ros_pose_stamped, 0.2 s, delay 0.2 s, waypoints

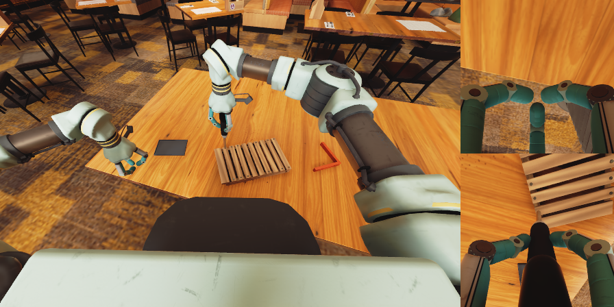R 547 40 181, 0 0 -100, -87 50 0, 22, tips 0 -17 146, 20 13 146, -14 8 146. L 404 381 90, 0 0 -100, 47 -88 0, 11, tips 0 14 132, 12 -7 132, -12 -7 132. Base. Camera 100 4 608, 58 1 -81, 2 -100 0
right_pose: {position: {x: 0.5467, y: 0.0402, z: 0.1808}, orientation: {x: -0.501, y: 0.866, z: -0.001, w: 0.001}}
right_gripper: {position: 0.0218}
right_thumb: {thumb_x: 0.0000, thumb_y: -0.0166, thumb_z: 0.1460}
right_index: {index_x: 0.0203, index_y: 0.0131, index_z: 0.1460}
right_middle: {middle_x: -0.0138, middle_y: 0.0077, middle_z: 0.1464}
left_pose: {position: {x: 0.4035, y: 0.3811, z: 0.0896}, orientation: {x: 0.970, y: 0.241, z: 0.000, w: 0.000}}
left_gripper: {position: 0.0113}
left_thumb: {thumb_x: 0.0000, thumb_y: 0.0136, thumb_z: 0.1323}
left_index: {index_x: 0.0117, index_y: -0.0068, index_z: 0.1324}
left_middle: {middle_x: -0.0120, middle_y: -0.0068, middle_z: 0.1324}
base: {forward: 0.0000, left: 0.0000, turn_left: 0.000}

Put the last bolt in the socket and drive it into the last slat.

right_pose: {position: {x: 0.5460, y: 0.0403, z: 0.1787}, orientation: {x: -0.501, y: 0.866, z: -0.002, w: 0.001}}
right_gripper: {position: 0.0076}
right_thumb: {thumb_x: 0.0020, thumb_y: 0.0001, thumb_z: 0.1379}
right_index: {index_x: -0.0066, index_y: -0.0030, index_z: 0.1281}
right_middle: {middle_x: 0.0091, middle_y: 0.0001, middle_z: 0.1324}
left_pose: {position: {x: 0.4033, y: 0.3808, z: 0.0897}, orientation: {x: 0.970, y: 0.241, z: 0.000, w: 0.000}}
left_gripper: {position: 0.0114}
left_thumb: {thumb_x: 0.0000, thumb_y: 0.0130, thumb_z: 0.1322}
left_index: {index_x: 0.0115, index_y: -0.0068, index_z: 0.1322}
left_middle: {middle_x: -0.0113, middle_y: -0.0063, middle_z: 0.1326}
base: {forward: -0.0001, left: -0.0002, turn_left: 0.000}
